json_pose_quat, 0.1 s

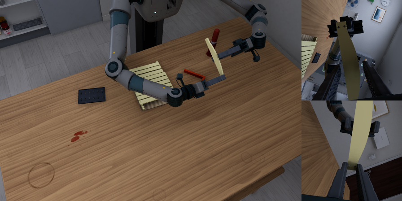R 713 -11 201, 0 100 0, 50 0 86, 21. L 630 12 259, 1 -100 0, 50 0 86, 52. Base. Camera 1240 -688 1133, -50 27 -82, 46 89 2
{"right": {"position": [0.713, -0.011, 0.201], "rotation": [0.182, -0.186, -0.683, -0.682], "gripper": 0.021}, "left": {"position": [0.630, 0.012, 0.259], "rotation": [0.682, 0.683, 0.187, -0.182], "gripper": 0.052}, "base": [0.000, 0.000, 0.000]}

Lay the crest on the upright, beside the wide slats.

{"right": {"position": [0.714, -0.011, 0.202], "gripper": 0.017}, "left": {"position": [0.630, 0.016, 0.259]}}
